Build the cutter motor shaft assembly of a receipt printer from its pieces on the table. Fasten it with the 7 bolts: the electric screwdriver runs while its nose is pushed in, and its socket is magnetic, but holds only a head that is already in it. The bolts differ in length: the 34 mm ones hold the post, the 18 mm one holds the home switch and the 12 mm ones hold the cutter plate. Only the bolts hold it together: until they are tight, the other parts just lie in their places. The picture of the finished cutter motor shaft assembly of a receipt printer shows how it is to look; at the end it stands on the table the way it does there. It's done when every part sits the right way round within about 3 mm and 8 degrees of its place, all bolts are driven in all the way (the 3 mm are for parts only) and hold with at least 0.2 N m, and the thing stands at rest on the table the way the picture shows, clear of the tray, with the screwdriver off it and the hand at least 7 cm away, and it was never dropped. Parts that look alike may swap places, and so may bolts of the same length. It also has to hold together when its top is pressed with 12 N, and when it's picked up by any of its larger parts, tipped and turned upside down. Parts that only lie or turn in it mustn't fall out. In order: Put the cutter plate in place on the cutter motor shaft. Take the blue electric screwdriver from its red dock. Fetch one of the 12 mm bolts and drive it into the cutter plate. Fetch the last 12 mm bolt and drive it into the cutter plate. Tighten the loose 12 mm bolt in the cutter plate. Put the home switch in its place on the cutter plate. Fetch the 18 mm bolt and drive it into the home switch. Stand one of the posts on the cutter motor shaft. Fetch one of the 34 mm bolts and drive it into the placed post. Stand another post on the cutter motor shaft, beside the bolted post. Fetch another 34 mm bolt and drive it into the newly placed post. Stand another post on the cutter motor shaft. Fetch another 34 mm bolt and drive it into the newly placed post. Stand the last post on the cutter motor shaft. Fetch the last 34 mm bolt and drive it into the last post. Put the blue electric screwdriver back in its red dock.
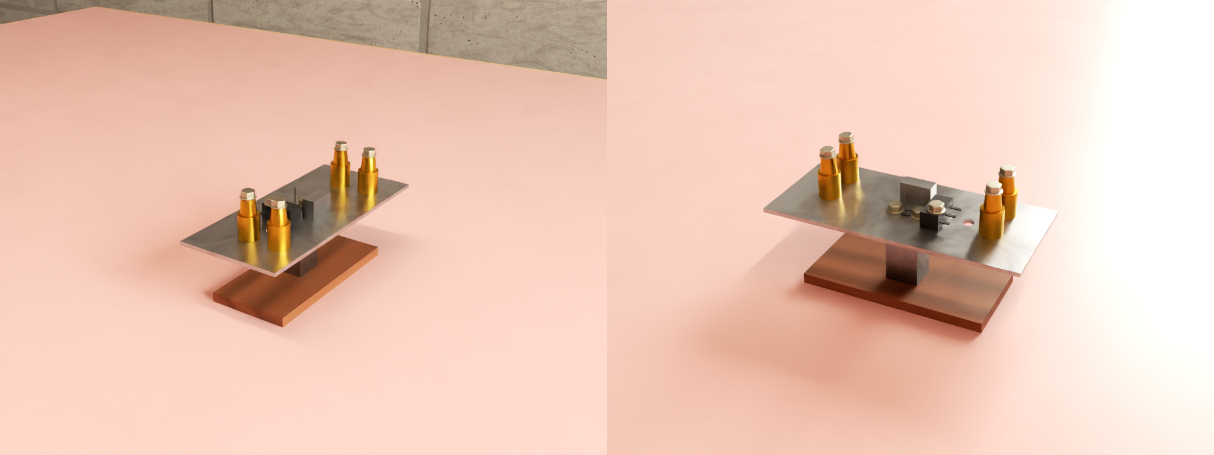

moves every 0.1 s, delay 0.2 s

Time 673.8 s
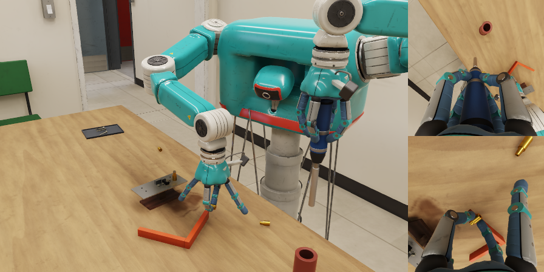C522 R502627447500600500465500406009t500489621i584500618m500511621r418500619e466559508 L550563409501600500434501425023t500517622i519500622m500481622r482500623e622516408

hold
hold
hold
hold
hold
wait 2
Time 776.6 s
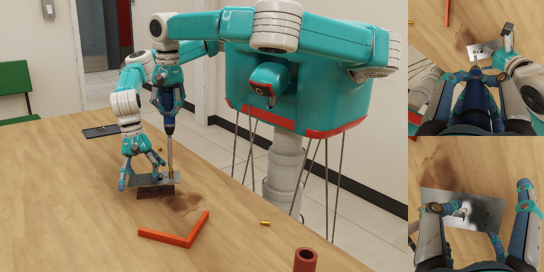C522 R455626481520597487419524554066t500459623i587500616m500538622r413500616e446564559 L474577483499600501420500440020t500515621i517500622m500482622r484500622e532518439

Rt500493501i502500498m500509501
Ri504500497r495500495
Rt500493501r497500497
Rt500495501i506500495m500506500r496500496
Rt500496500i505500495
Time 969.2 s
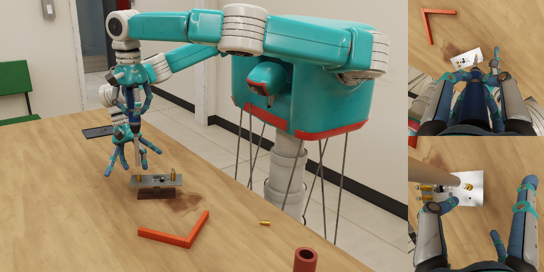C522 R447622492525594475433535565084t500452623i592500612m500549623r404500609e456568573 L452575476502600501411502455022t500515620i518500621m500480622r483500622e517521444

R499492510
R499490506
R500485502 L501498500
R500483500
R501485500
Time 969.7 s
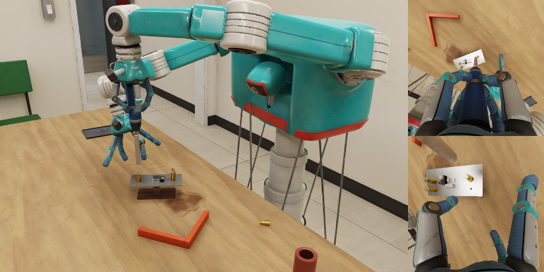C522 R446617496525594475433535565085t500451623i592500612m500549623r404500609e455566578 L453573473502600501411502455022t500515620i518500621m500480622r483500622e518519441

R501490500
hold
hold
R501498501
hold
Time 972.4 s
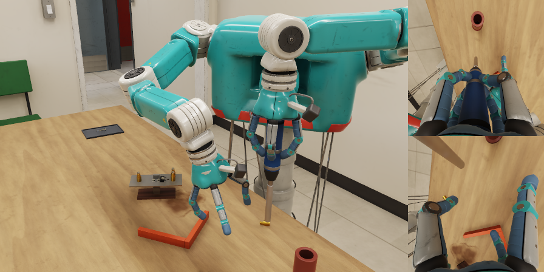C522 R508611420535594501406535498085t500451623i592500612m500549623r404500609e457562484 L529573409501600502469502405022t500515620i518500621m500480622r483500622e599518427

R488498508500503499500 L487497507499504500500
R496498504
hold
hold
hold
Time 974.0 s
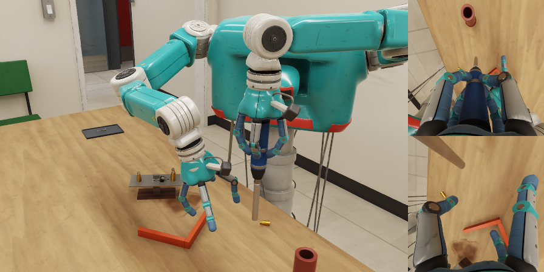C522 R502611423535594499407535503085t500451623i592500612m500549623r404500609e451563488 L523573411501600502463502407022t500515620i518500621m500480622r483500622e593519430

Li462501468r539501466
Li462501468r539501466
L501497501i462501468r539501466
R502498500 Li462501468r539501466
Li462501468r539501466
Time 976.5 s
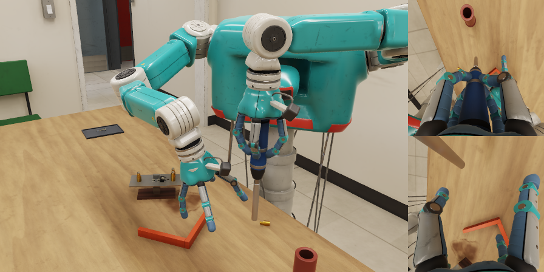C522 R502611423535594499407535503126t500431624i595500610m500570624r404500609e451563488 L523573411501600502463502407022t500515620i518500621m500480622r483500622e592519429

Li462501468
Ri501500499 Li462501468
Li462501468r539501467
Li462501468r539501467
Rt500505501m500496500 L502497501i462501468r539501467
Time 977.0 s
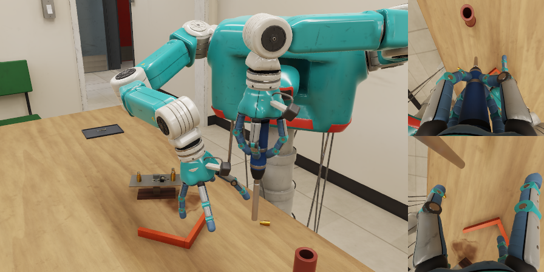C522 R502611423535594499407535503126t500427623i595500610m500572623r404500609e451563488 L523573411501600502463502407022t500515620i518500621m500480622r483500622e592519429

R503499503499497501500t500513501m500488500 L510496501i462501468r539501466
R506500505498494502500t500513500 L521495501i462501468r539501466
R509501506496489503500t500510499m500490499 L534493501i462501468r539501466
R511502507495486504500t500506499m500490499 L544491501i462501468r539501466
R515503510494482504500t500505500m500489500 L551489501i462501468r539501466
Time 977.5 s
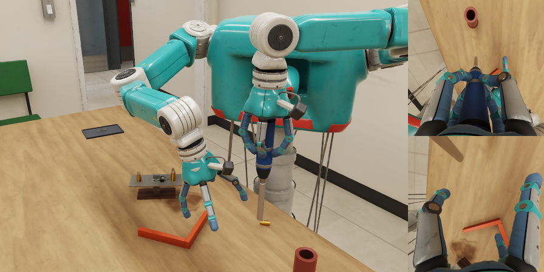C522 R503611424534594499406534499111t500438624i595500610m500562624r404500609e451564488 L527572411501600502463502407022t500515620i518500621m500480622r483500622e597518428

R517504511494479505500t500505500i501500499m500488500 L554488502500500500500i462501468r539501466
R518504511494477506500t500506500m500487500 L554488503i462501468r539501466
R518503511494477506500t500507500m500488500 L554489503i462501468r539501466
R517503512494477506500t500508500m500488500 L554490502500500500500i462501468r539501466
R518503512495476506500t500508500m500488500 L553491502i462501468r539501466
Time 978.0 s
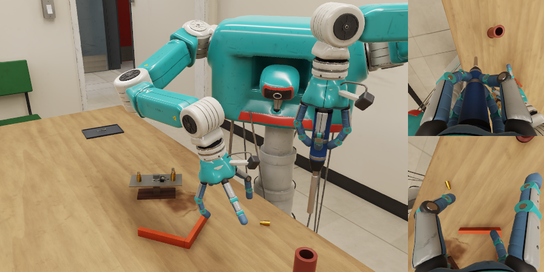C522 R511614428526597500410524462087t500447623i595500610m500547623r404500609e454564486 L554568411500600501463501407022t500515620i518500621m500480622r483500622e625514425

R518504512496476506500t500508500m500488500 L547491502i462501468r539501466
R517504511496477506500t500508500m500488500 L539492502i462501468r539501466
R518505512497476505500t500512500m500488500 L528494502499500499500i462501468r539501466
R518505512498476506500t500512500m500489500e513495492 L518495501i462501468r539501466
R518506512498477506500t500512500m500495500 L508496500i462501468r539501466e506497504
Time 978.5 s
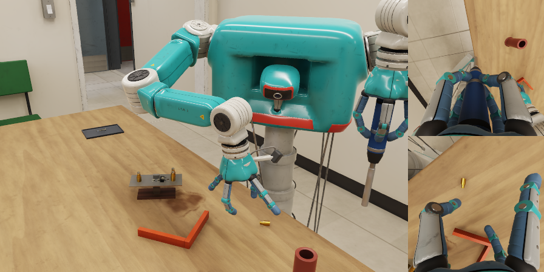C522 R520617434515599500434510425059t500458623i594500610m500530623r404500609e459563483 L580564411500600501463501407022t500515620i518500621m500480622r483500622e650513432

R518506512498477505500t500512500m500496500 L502497501i462501468r539501466
R516505511499479504500t500505500m500497499 Li462501468r539501466
R514505509499482504500t500508497i501500499m500485494r502500502 Li462501468r539501466
R511505507499486504500t500517491i498500501m500472484r505500504 Li462501468r539501466
R508505506500489503500t500522487i495500504m500468478 Li462501468r539501466
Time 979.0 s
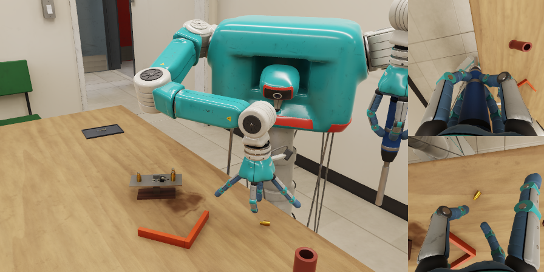C522 R529621440505600501472502404032t500475623i594500610m500521623r404500609e467562479 L585563411500600500463500407022t500515620i518500621m500480622r483500622e654512434

R504504504500493502500t500516492i494500504m500480486r505500504 Li462501468r539501466
R502504502t500491507i502500498m500521511r496500497 Li462501468r539501466
Ri505500496 Li462501468r539501466
Ri507500494 Li462501468r539501466
R500498501t500497501 Li462501468r539501466
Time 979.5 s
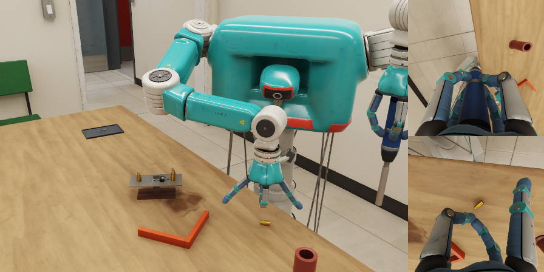C522 R533624442500600501489501401000t500489617i587500616m500499613r408500612e471563478 L585563411500600500463500407022t500515620i518500621m500480622r483500622e654512434

Li462501468r539501466
Li462501468r539501466
Rt500499500 Li462501468r539501466
Li462501468r539501466
Rt500499501 Li462501468r539501466
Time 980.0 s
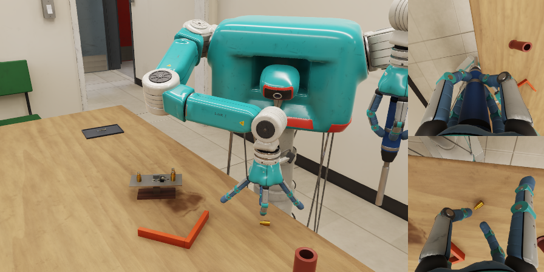C522 R533625442500600501489501401025t500481622i590500614m500519623r404500609e471563478 L585563411500600500463500407022t500515620i518500621m500480622r483500622e654512434

Li462501468r539501466
Li462501468r539501466
Li462501468r539501466
Li462501468r539501466
Li462501468r539501466
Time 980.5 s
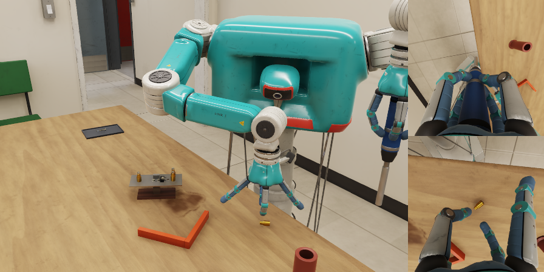C522 R533625442500600501489501401026t500480623i590500614m500520623r404500609e471563478 L585563411500600500463500407022t500515620i518500621m500480622r483500622e654512434

Li462501468r539501466
Li462501468r539501466
Li462501468r539501466
Li462501468r539501466
Li462501468r539501466
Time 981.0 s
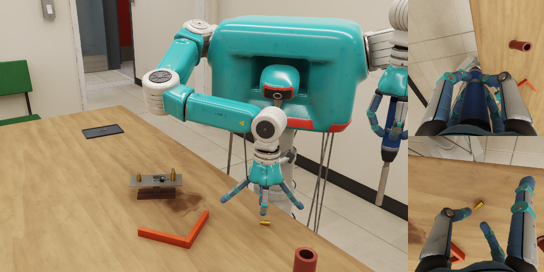C522 R533625442500600501489501401026t500480623i590500614m500520623r404500609e471563478 L585563411500600500463500407022t500515620i518500621m500480622r483500622e654512434

Li462501468r539501466
Li462501468r539501466
Li462501468r539501466
Li462501468r539501466
Li462501468r539501466
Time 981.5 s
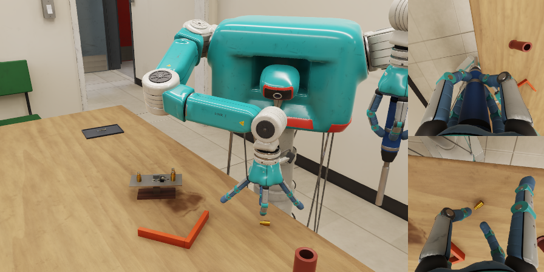C522 R533625442500600501489501401026t500480623i590500614m500520623r404500609e471563478 L585563411500600500463500407022t500515620i518500621m500480622r483500622e654512434

Li462501468r539501466
Li462501468r539501466
R502503501 Li462501468r539501466
R505511500 Li462501468r539501466
R506517500 Li462501468r539501466
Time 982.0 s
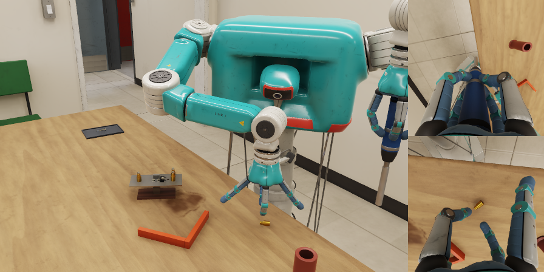C522 R533625442500600501489501401026t500480623i590500614m500520623r404500609e471563478 L585563411500600500463500407022t500515620i518500621m500480622r483500622e654512434

R506520500500500499500 Li462501467r539501466
R504517501 Li462501467r539501466
R502510501 Li462501468r539501466
R500504501 Li462501468r539501466
R500501501 Li462501467r539501466
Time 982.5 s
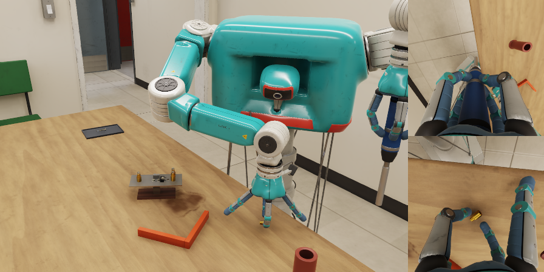C522 R535634442501600501489501401026t500480623i590500614m500520623r404500609e474568479 L585563411500600500463500407022t500515620i518500621m500480622r483500622e654512434

Li462501467r539501466
Li462502467r539501466
Li462502468r539502466
R501500500 Li462502467r539502466
Li462502467r539502466
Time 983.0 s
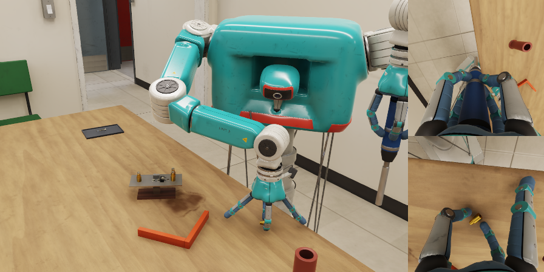C522 R535635442501600501489501401026t500480623i590500614m500520623r404500609e475569479 L585563411500600500463500407022t500515620i518500621m500480622r483500622e654512434

Li462502467r539502466
R500500500 Li462502467r539502466
Li462502467r539502466
Rm500500501 Li462502467r539502466
Li462502467r539502466
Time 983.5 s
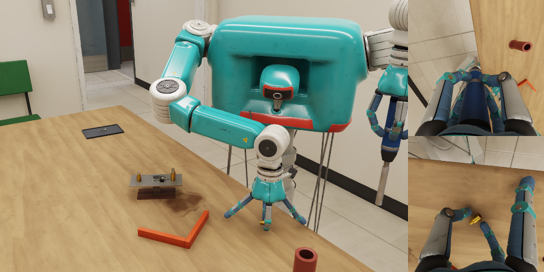C522 R535635442501600501489501401026t500480623i590500614m500520623r404500609e475569479 L585563411500600500463500407022t500515620i518500621m500480622r483500622e654512434

Li462502467r539502466
Li462502467r539502466
Li462502467r539502466
Rm500501500 Li462502467r539502466
Li462502467r539502466
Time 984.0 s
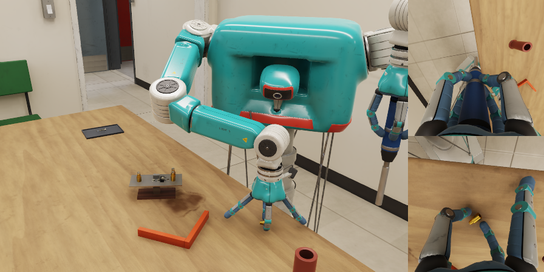C522 R535635441501600501489501401026t500480623i590500614m500519623r404500609e475569479 L585563411500600500463500407022t500515620i518500621m500480622r483500622e654512434

R501500501t500504499i506500495m500497500 Li462502467r539502466
Rt500505500m500496500 Li462502467r539502466
Rt500505500i506500495m500495500 Li462502467r539502466
Rt500504500m500495500 Li462502467r539502466
Rt500503499i501500499m500494498 Li462502467r539502466
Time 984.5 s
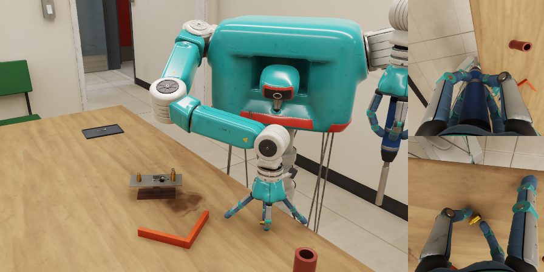C522 R536635441501600501489501401022t500483623i593500612m500518623r404500609e475569479 L585563411500600500463500407022t500515620i518500621m500480622r483500622e654512434

Rt500506497i497500502m500490496r503500502 Li462502467r539502466
Ri495500504r505500504 Li462502467r539502466
Rt500504498i495500504r506500505 Li462502467r539502466
Ri495500504r504500503 Li462502467r539502466
Ri495500504r502500502 Li462502467r539502466
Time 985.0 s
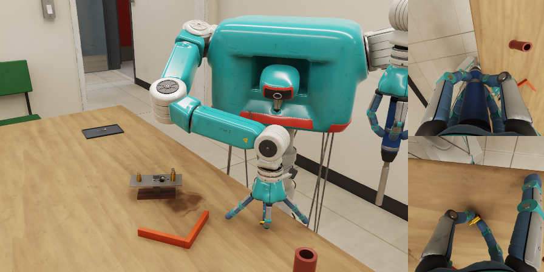C522 R536636442501600501489501401009t500488622i593500611m500511621r408500612e475569479 L585563411500600500463500407022t500515620i518500621m500480622r483500622e654512434

Ri494500504 Li462502467r539502466
Ri494500504 Li462502467r539502466
Li462502467r539502466
Ri496500502r501500500 Li462502467r539502466
Li462502467r539502466
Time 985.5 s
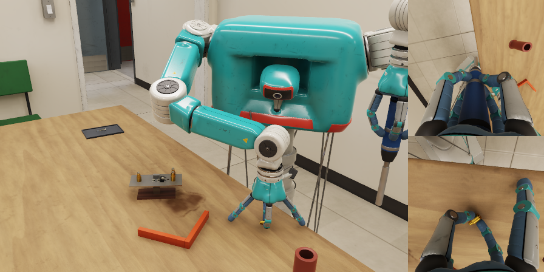C522 R536636442501600501489501401009t500488622i586500617m500510621r413500616e475569479 L585563411500600500463500407022t500515620i518500621m500480622r483500622e654512434

Ri497500501r502500501 Li462502467r539502466
Ri497500501r504500503 Li462502467r539502466
Rr505500503 Li462502467r539502466
Rr504500502 Li462502467r539502466
Rr501500500 Li462502467r539502466
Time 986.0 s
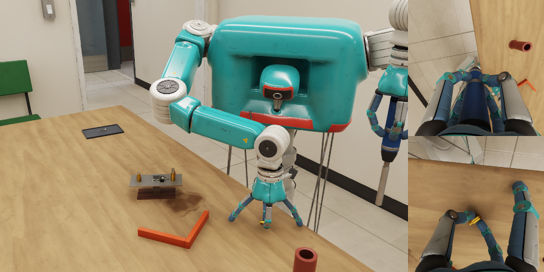C522 R536636442501600501489501401009t500488622i580500619m500510621r415500617e475569479 L585563411500600500463500407022t500515620i518500621m500480622r483500622e654512434

Rr501500500 Li462502467r539502466
Rr502500501 Li462502467r539502466
Li462502467r539502466
Li462502467r539502466
Li462502467r539502466
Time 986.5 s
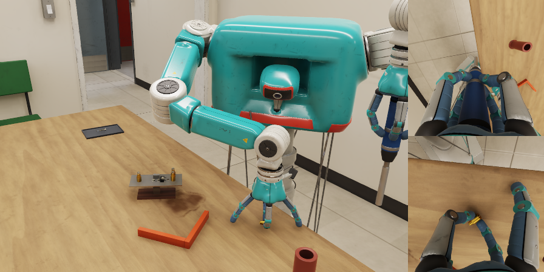C522 R536636442501600501489501401009t500488622i579500620m500510621r419500619e475569479 L585563411500600500463500407022t500515620i518500621m500480622r483500622e654512434

Li462502467r539502466
Li462502467r539502466
Li462502467r539502466
Li462502467r539502466
Li462502467r539502466
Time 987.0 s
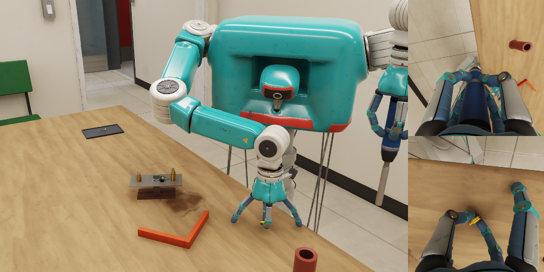C522 R536636442501600501489501401009t500488622i579500620m500510621r421500620e475569479 L585563411500600500463500407022t500515620i518500621m500480622r483500622e654512434

Li462502467r539502466
R499495501 Li462502467r539502466
R499488501 Li462502467r539502466
R493483502500501500500 Li462502467r539502466
R480481504500504500500 Li462502467r539502466
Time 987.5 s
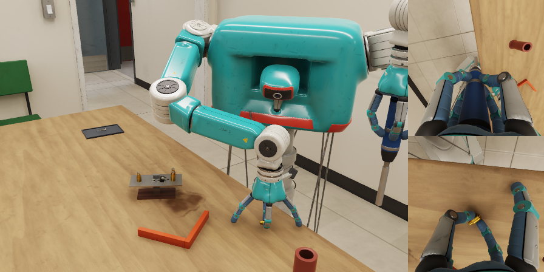C522 R536635442501600501489501401009t500488622i579500620m500510621r421500620e475569479 L585563411500600500463500407022t500515620i518500621m500480622r483500622e654512434

R468482505500507500500e469489506 Li462502467r539502466
R461485505500509500500 Li462502467r539502466
R458488505500510500500 Li462502467r539502466
R458492506501510500500 Li462502467r539502466
R461495506501509501500 Li462502467r539502466
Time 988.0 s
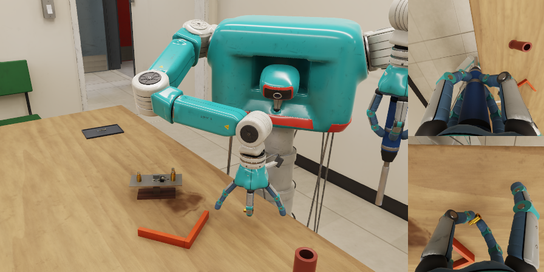C522 R523627443501600501480501402009t500488622i579500620m500510621r421500620e462564482 L585563411500600500463500407022t500515620i518500621m500480622r483500622e654512434

R466497506500507501500 Li462502467r539502466
R475500505500505500500 Li462502467r539502466
R486503503500503500500 Li462502467r539502466
R494503502 Li462502467r539502466
Li462502467r539502466
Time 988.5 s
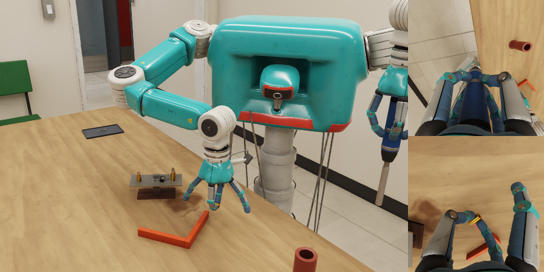C522 R503626446501600501465501406009t500488622i579500620m500510621r421500620e447563490 L585563411500600500463500407022t500515620i518500621m500480622r483500622e654512434

R500499501 Li462502467r539502466
Li462502467r539502466
Li462502467r539502466
Li462502467r539502466
Li462502467r539502466
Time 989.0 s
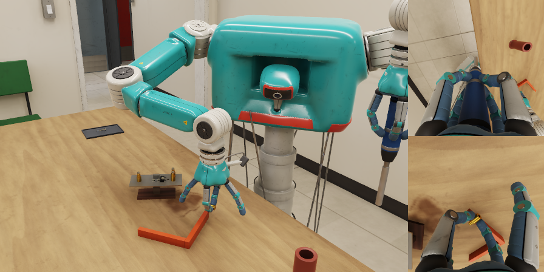C522 R502627446501600501464501407009t500488622i579500620m500510621r421500620e446563491 L585563411500600500463500407022t500515620i518500621m500480622r483500622e654512434

Li462502467r539502466
Li462502467r539502466
Li462502467r539502466
Li462502467r539502466
Li462502467r539502466
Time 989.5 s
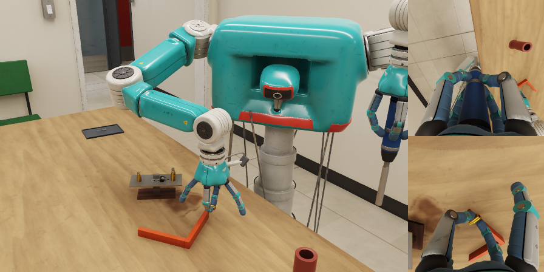C522 R502627446501600501464501407009t500488622i579500620m500510621r421500620e446563491 L585563411500600500463500407022t500515620i518500621m500480622r483500622e654512434

Li462502467r539502466
Li462502467r539502466
Li462502467r539502466
Li462502467r539502466
Li462502467r539502466
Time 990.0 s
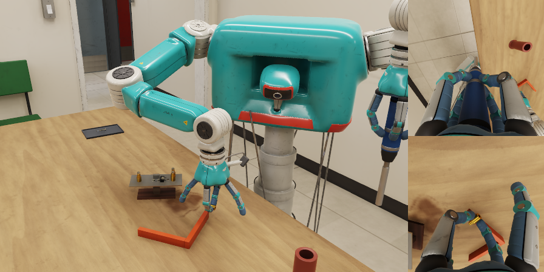C522 R502627446501600501464501407009t500488622i579500620m500510621r421500620e446563491 L585563411500600500463500407022t500515620i518500621m500480622r483500622e654512434

Li462502467r539502466
Li462502467r539502466
R500502501 Li462502467r539502466
R500508501499501500500 Li462502467r539502466
R500510501 Li462502467r539502466
R500508501 Li462502467r539502466
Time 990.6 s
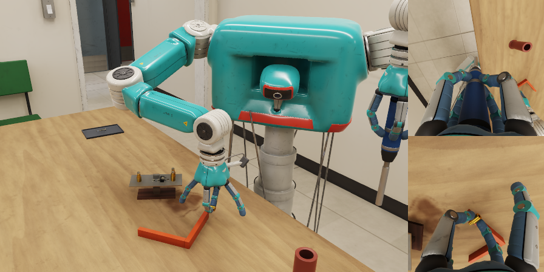C522 R502628446501600501464501407009t500488622i579500620m500510621r421500620e446564491 L585563411500600500463500407022t500515620i518500621m500480622r483500622e654512434

R500505501 Li462502467r539502466
R500504501 Li462502467r539502466
R499503501 Li462502467r539502466
R498502502 Li462502467r539502466
Rt500503499 Li462502467r539502466
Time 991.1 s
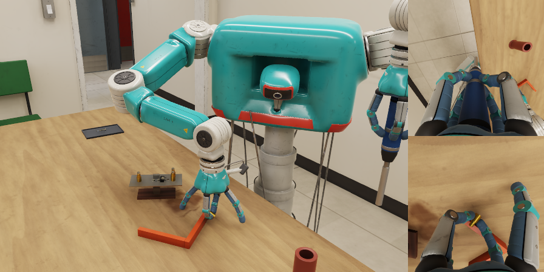C522 R502633446501600500464501407009t500488622i579500620m500510621r421500620e447566492 L585563411500600500463500407022t500515620i518500621m500480622r483500622e654512434

R499499501 Li462502467r539502466
R501499500 Li462502467r539502466
R503499499 Li462502467m499539470r539502466
R504499499 Li462502467r539502466
R503500500 Li462502467r539502466
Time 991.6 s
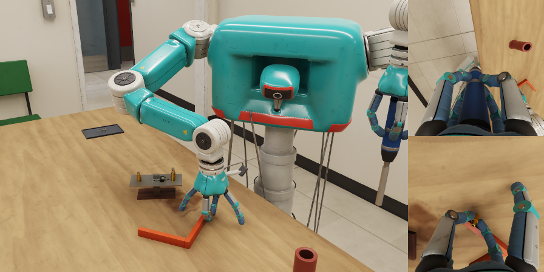C522 R502634446501600500464501407008t500488622i579500620m500510621r421500620e447567492 L585563411500600500463500407022t500515620i518500621m500480622r483500622e654512434

R502501501 Li462502467r539502466
R502500501 Li462502468r539502466
Rt500502499m500498499e501497498 Li462502468r539502466
Rt500499500m500500501 Li462502467r539502466
R500499501t500498500m500502500 Li462502467r539502466
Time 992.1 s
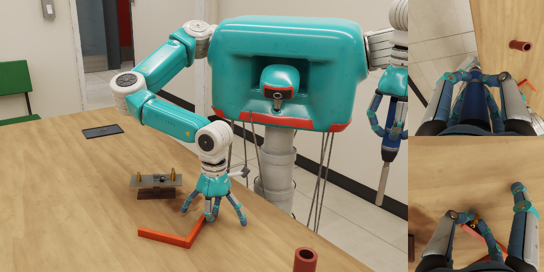C522 R503635446501600500464501407008t500488622i579500620m500510621r421500620e448568492 L585563411500600500463500407022t500515620i518500621m500480622r483500622e654512434

Rt500497500m500503500 Li462502467r539502466
R500499501t500497500m500503499 Li462502467r539502466
Rm500503500 Li462502467r539502466
Rt500497501i508500496m500504501r492500496 Li462502467r539502466
Rt500497501i512500493m500504502r489500493 Li462502468r539502466
